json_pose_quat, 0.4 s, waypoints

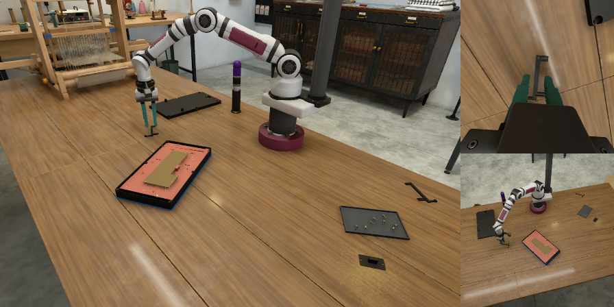R 332 -394 31, 0 1 -100, -89 45 0, 22. Camera 803 615 538, -57 -64 -52, -75 66 1
{"arm": {"position": [0.332, -0.394, 0.031], "rotation": [0.001, -0.522, 0.853, 0.003], "gripper": 0.022}}

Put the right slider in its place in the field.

{"arm": {"position": [0.336, -0.390, 0.010]}}
